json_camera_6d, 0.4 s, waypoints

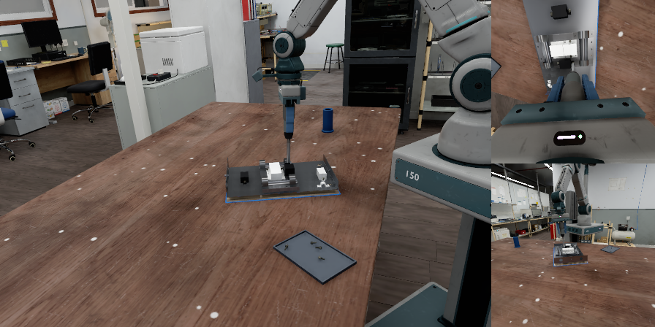R 123 -106 1064, 3 94 33, -2 -33 94, 34. Base. Camera 497, -7 -91 -40
{"arm": {"position": [0.123, -0.106, 1.064], "rotation": [-0.999, 0.035, -0.005, -0.016, -0.327, 0.945], "gripper": 0.034}, "base": [0.000, 0.000, 0.000]}

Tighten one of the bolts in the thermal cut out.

{"arm": {"position": [0.124, -0.098, 1.068], "rotation": [-0.999, 0.032, -0.005, -0.015, -0.323, 0.946], "gripper": 0.000}, "base": [0.000, 0.000, 0.000]}
